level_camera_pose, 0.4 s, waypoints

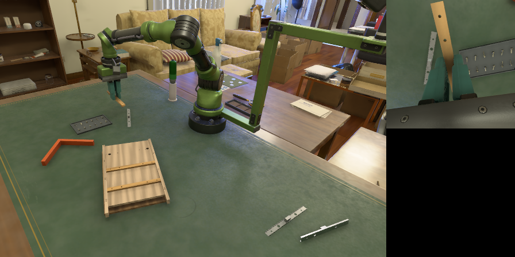R -287 421 893, 0 100 0, -80 0 -61, 12. Camera 1331, 3 53 85, 100 -5 0
R428605473500600500420500439012

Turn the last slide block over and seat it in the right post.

R430608460500600500402500480001
